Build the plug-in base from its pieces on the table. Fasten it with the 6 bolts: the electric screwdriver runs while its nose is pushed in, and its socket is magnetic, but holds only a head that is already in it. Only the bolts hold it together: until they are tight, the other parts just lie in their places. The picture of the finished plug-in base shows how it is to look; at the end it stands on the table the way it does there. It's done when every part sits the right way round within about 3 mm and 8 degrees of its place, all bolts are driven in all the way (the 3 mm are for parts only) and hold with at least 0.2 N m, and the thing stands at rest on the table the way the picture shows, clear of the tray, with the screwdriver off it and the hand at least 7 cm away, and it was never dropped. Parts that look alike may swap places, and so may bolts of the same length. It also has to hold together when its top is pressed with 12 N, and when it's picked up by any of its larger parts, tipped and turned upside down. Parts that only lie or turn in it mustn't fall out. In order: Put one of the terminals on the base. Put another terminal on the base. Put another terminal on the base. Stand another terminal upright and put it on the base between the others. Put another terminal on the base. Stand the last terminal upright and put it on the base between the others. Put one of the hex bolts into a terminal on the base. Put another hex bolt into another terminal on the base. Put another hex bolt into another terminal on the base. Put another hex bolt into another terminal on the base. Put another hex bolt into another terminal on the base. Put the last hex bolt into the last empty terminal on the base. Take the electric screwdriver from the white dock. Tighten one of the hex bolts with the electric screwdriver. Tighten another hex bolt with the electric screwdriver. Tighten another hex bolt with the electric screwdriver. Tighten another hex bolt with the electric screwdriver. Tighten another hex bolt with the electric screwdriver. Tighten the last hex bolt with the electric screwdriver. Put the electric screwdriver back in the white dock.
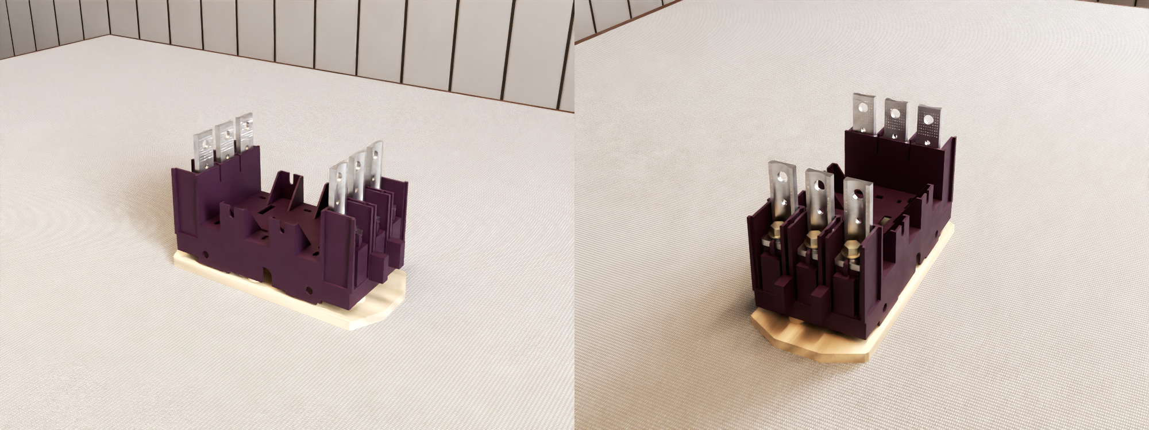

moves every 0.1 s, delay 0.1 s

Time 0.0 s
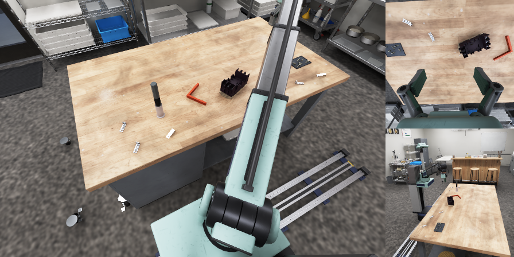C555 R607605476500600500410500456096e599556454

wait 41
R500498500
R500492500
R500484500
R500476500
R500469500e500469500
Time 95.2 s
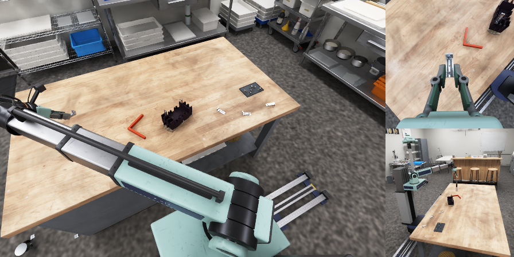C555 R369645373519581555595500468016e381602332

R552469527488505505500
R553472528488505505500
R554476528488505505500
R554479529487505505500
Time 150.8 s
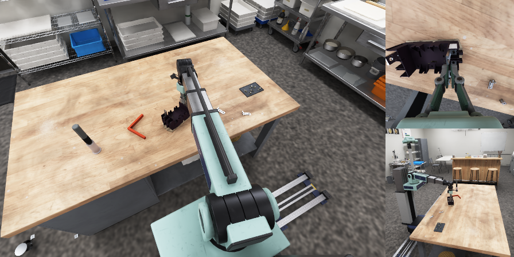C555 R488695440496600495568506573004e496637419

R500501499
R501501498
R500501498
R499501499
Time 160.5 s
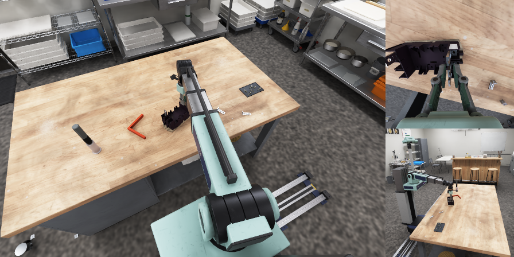C555 R488696440496600495568506573016e496637419

R500485500
R502480500500500501500
R506477500502500502500
R513481500505500505500
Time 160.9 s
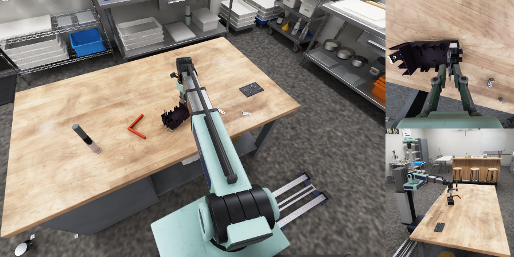C555 R488692440496600495568506573016e496634418

R522489500508500507503
R530500500511500510500
R537511500513500513508
R541517499515500514500
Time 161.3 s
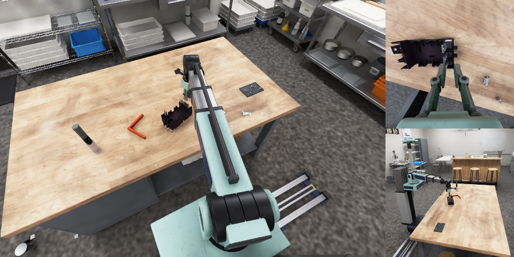C555 R494688440489599503568505573019e505630414

R543520500516500515504
R543521500516500515500
R544521500516500515506
R545521501516500515500
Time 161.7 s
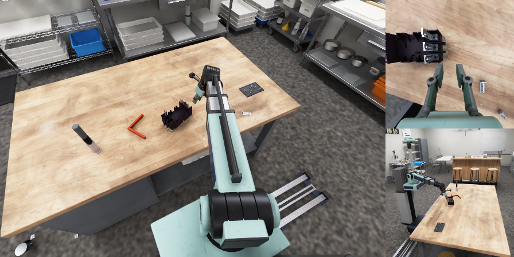C555 R508694440471594520567504575028e526638404

R545521501516500515500
R544521501515500515500
R544522501515500515500
R544522501515500515500
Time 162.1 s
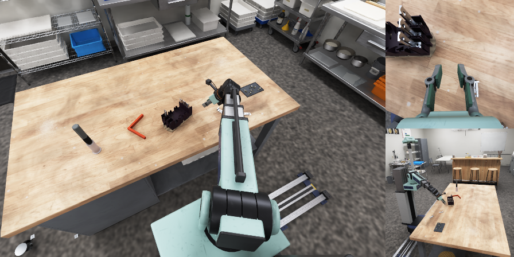C555 R526702441453579538566503575034e551654394

R544522501516500515500
R542522500515499515500
R540521501514499514500
R534519501512499512500
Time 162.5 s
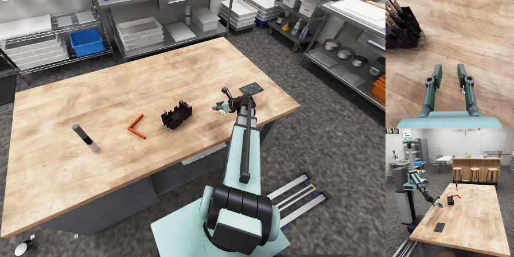C555 R540710441439561551565501576034e570669389

R527516501509500510500
R518512500506500506500
R510508500503500503500
R504505500
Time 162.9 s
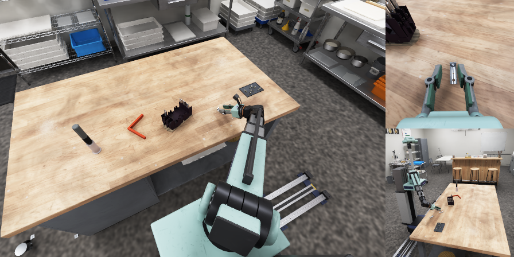C555 R549715441433549556564500576034e578677388

hold
R500501500500500500500
hold
hold
hold
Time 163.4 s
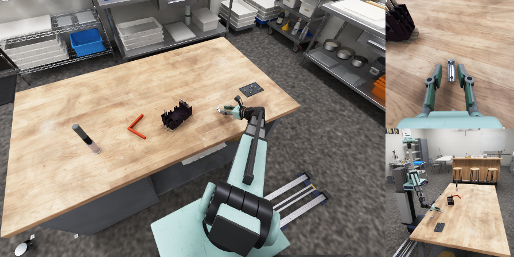C555 R550716441433548557564500576034e579679388

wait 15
R501501501
R502502501
R503503501
R503504501
R502506500
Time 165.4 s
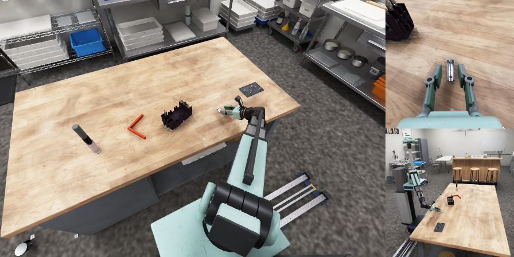C555 R550717441433548557564500576034e580680388

R501507500
R500507500
R500507500
R500507500
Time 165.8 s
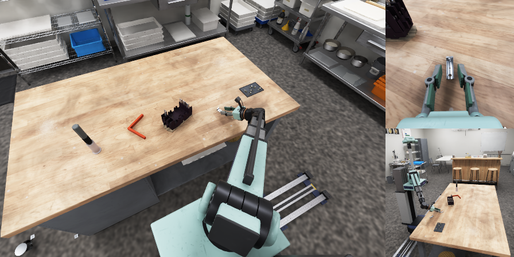C555 R551719442433547557564500576034e580682389

R500506500
R500505500
R500504500
R500504500
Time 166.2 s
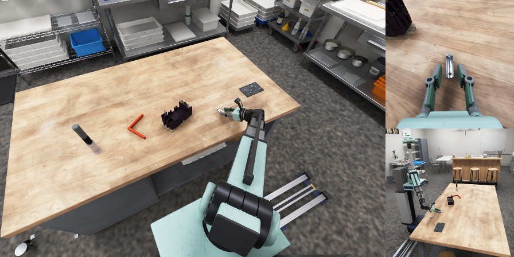C555 R551721442433548557564500576034e580684389

R500503500
R500503500
R500503500
R500504500
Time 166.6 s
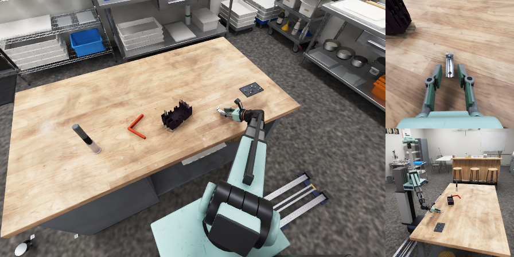C555 R551722442433547557564500576034e580684389

R500500500500500500500
hold
hold
hold
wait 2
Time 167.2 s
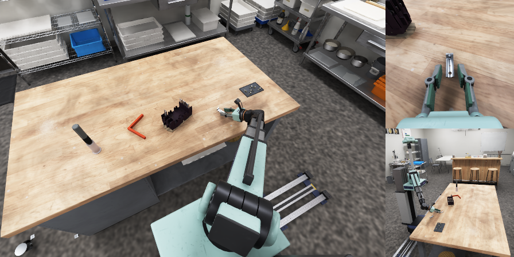C555 R551722442433547557564500576034e580684389

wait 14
R500500500500500500466
hold
hold
hold
hold
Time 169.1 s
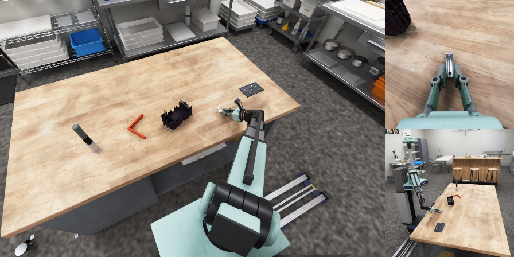C555 R551722442433547557564500576017e580684389

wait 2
R499498500
R498495500
R496492499499498498500
R492489497497496496500
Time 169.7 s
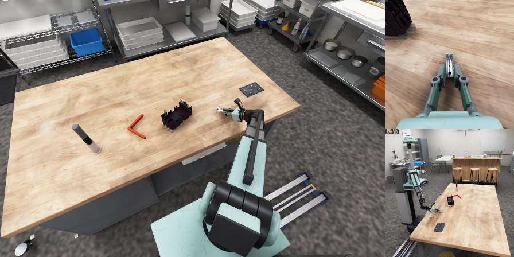C555 R550721441433547557564500577016e580684389

R486487495495492494500
R480486493493489492500
R475485491492486489500
R472485490491485487500
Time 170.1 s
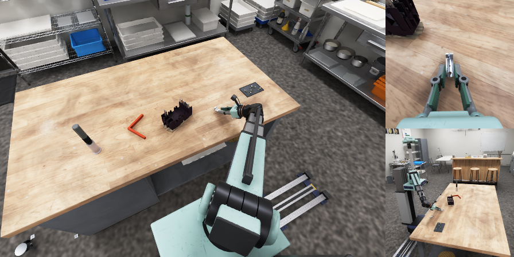C555 R546717440432556547557500582016e577677391

R470485489492484485500
R469485489492483485500
R469486489493483484500
R469486490494483484500
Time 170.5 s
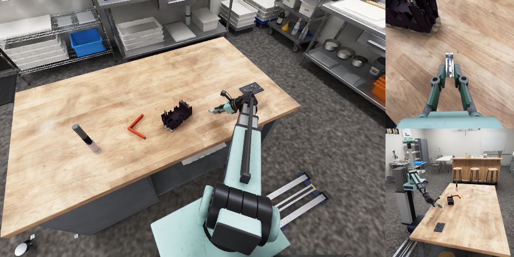C555 R535711436436571528540500592016e567665396

R469486489495483484500
R469486489495483484500
R468485489496483484500
R468485489497484484500
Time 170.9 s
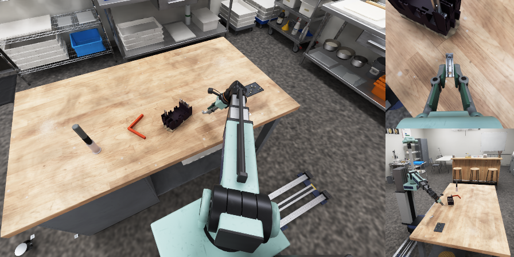C555 R523706432449586509518500598016e548652402

R467486488498483483500
R467486489499483483500
R467486488499483483500
R467486489500484483500
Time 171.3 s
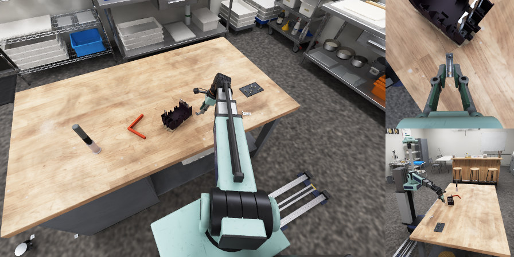C555 R512701428467594499497500600016e530644404

R467487488501484483500
R467487488503483483500
R467487487503483484500
R467487487504483484500
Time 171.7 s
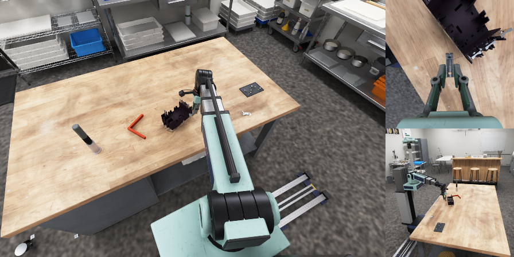C555 R501697423488599497478500597016e511638400

R467487487505484484500
R467487487506484484500
R468487486507483484500
R468487486507483485500
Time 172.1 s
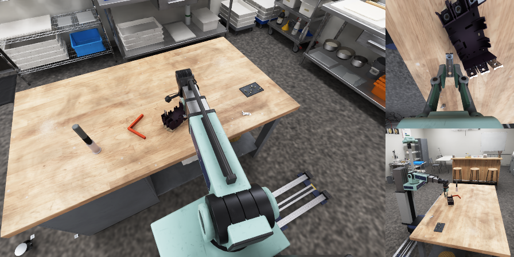C555 R491693419505600502461500592016e497634395

R468487486508483485500
R468488486509483486500
R468488486510483486500
R469489486510484487500
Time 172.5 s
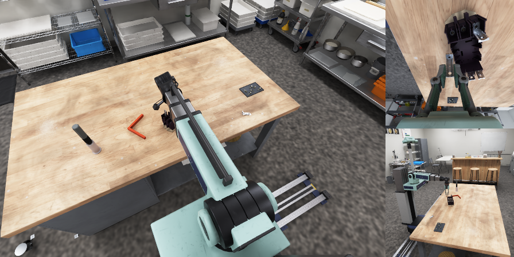C555 R480688415521597515443500582016e480632385

R471492487509485488500
R475496488508487490500
R482501491507490493500
R488505494505493495500
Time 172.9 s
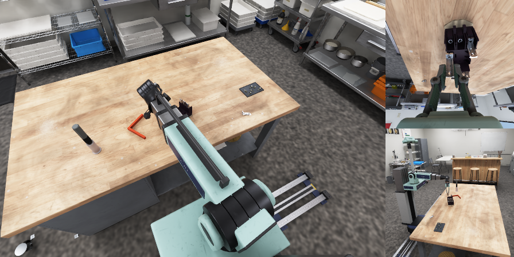C555 R470686410531591529430501571016e467632374

R494507497
R497507499
hold
hold
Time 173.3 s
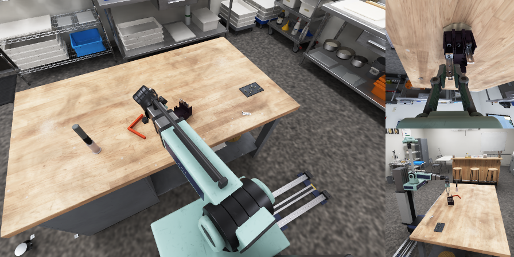C555 R468688409532588534427501568016e464635369

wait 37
R501501499
R501502499501500499500
R500503499
R500504499502501499500
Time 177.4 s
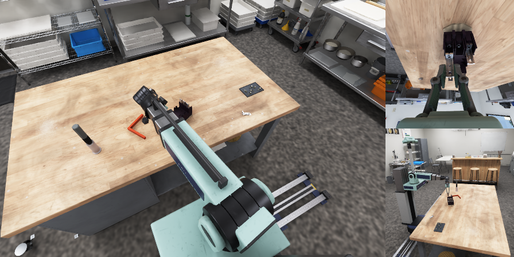C555 R468688409533588534427501568016e464636369

R499504499502501499500
R499505498502500498500
R499505498502500498500
R499506499502500497500
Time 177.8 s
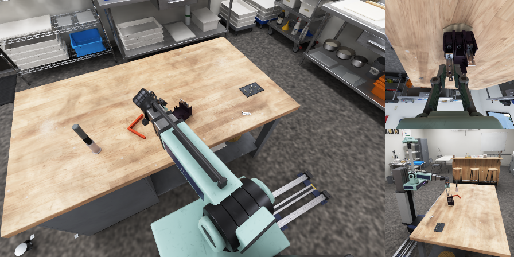C555 R468690409534587536427500568016e463637368

R500506499503500497500
R499506499503500497500
R500505500503500498500
R500505500502500498500
